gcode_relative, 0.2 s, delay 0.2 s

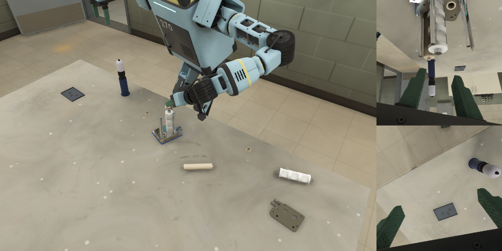R 358 -243 360, 0 0 -100, 0 100 0, 110. L 380 354 199, 10 -76 -65, 97 -6 22, 39. Base. Camera 879 1043 853, -47 -57 -67, -77 64 0

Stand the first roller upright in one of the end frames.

T2 G91 G1 X1.0 Y-3.9 Z0.4 A6.9 B-1.7 C-3.6 S33.8
